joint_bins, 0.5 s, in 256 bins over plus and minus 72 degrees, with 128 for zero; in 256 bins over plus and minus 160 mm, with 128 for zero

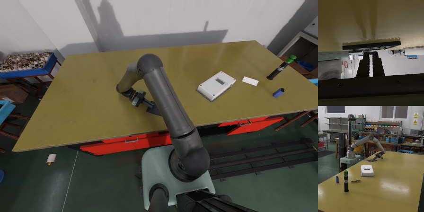R joints -19 54 19 92 -34 102 -6, 419 126 27, -45 -78 -44, 86 -50 0, 6. Torso joints 403. Base. Camera 2 139 642, 55 -9 -83, -16 -99 0

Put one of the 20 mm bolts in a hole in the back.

148 106 127 143 137 113 124 0 128 128 128 128
